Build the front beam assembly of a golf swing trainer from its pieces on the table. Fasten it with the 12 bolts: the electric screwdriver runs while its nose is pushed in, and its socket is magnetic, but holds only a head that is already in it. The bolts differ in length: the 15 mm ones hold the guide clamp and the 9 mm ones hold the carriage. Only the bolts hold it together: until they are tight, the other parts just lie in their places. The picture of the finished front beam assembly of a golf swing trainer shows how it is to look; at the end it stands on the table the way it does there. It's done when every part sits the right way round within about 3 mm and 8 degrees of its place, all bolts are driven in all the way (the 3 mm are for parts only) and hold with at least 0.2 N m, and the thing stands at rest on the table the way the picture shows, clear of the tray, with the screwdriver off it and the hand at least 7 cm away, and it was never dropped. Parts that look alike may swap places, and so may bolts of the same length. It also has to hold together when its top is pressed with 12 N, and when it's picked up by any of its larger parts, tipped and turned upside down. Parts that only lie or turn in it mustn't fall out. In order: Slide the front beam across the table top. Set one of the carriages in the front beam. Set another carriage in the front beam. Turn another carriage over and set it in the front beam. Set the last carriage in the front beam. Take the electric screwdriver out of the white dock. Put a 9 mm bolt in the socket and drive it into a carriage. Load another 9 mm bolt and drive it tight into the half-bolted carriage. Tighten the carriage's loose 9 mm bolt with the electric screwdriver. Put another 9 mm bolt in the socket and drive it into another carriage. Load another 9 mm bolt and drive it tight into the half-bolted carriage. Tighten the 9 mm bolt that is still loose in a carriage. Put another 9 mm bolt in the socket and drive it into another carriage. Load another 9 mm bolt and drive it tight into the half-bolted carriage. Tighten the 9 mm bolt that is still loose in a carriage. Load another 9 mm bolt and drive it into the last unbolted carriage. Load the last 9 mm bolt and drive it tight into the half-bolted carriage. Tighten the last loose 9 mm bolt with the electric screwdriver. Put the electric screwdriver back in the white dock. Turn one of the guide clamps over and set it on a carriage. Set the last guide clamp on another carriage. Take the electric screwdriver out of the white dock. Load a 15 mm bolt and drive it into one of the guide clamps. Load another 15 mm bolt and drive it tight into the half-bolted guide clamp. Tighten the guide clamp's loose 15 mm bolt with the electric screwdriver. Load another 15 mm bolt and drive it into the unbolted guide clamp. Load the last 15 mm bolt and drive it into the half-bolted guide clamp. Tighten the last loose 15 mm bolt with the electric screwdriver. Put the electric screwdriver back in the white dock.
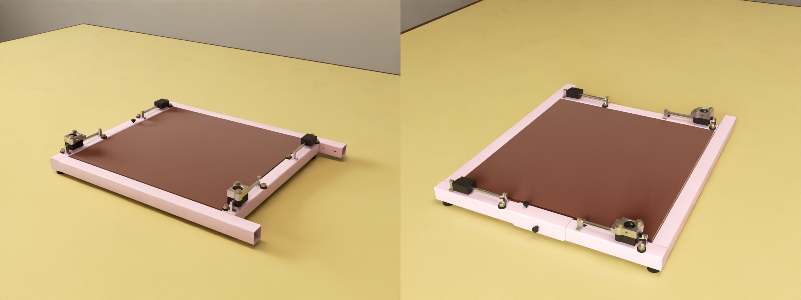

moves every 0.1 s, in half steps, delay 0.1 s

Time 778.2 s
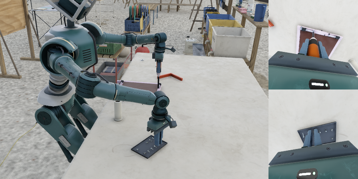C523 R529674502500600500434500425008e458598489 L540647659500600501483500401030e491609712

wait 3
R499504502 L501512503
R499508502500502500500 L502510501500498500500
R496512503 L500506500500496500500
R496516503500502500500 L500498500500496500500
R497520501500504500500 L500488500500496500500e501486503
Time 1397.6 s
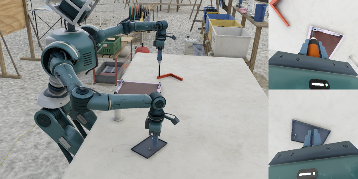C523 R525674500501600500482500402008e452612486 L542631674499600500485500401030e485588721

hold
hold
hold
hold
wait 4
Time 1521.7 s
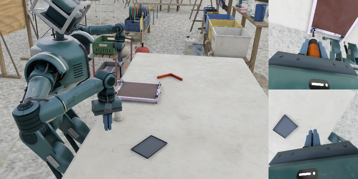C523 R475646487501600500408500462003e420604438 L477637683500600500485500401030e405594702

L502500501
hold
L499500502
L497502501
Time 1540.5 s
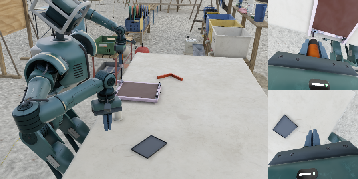C523 R475646487501600500408500462003e420604438 L478642684499600501485501401030e410556691

L501510498
hold
L501510498
L500510500
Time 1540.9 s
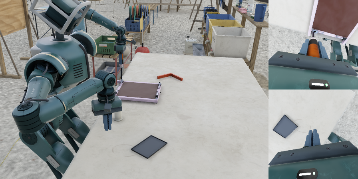C523 R475646487501600500408500462003e420604438 L478642684499600501485501401030e411556691

L500512500
hold
hold
L501510498
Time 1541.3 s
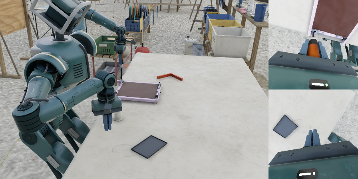C523 R475646487501600500408500462003e420604438 L478642684499600501485501401030e411556691

hold
hold
hold
L500510500
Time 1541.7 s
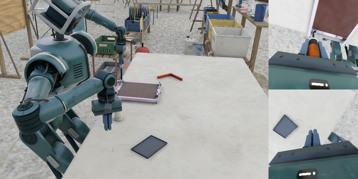C523 R475646487501600500408500462003e420604438 L478642684499600501486501401030e411556691

hold
hold
L501512498
hold
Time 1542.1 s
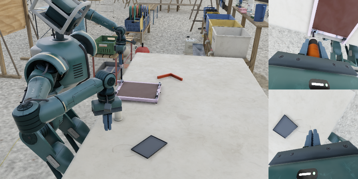C523 R475646487501600500408500462003e420604438 L478642684499600501485501401030e411556691

hold
Le507486492
hold
hold
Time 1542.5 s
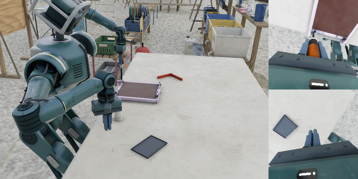C523 R475646487501600500408500462003e420604438 L478642684499600501485501401030e412554689

hold
L500510500
L500506500498498499500
L500500500498494499500
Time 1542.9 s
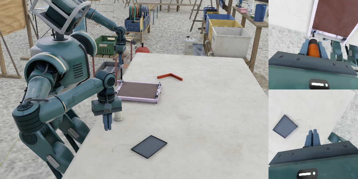C523 R475646487501600500408500462003e420604438 L478642684499600501486500401030e412554689

L498490499
L498480499500496500500
L499474497500496500500
L500472496
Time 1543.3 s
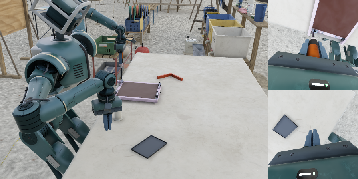C523 R475646487500600500408500462003e420604438 L478638684499600500489500401030e410553688

L504484493500502500500
L508498489500506500500
L510506485500506500500
L507510483500504500500
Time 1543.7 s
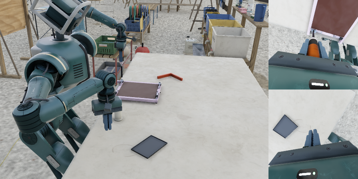C523 R475646487501600500408500462003e420604438 L480637682499600500487500401030e411553688

L505508487500504500500
L501506494
hold
hold
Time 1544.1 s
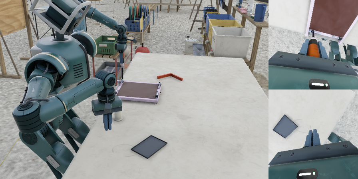C523 R475646487500600500408500462003e420604438 L480639680499600500485500401030e412553689

hold
hold
hold
hold
hold
hold
L500500500
hold
hold
hold
L500498500
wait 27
L500500500
L502502501
hold
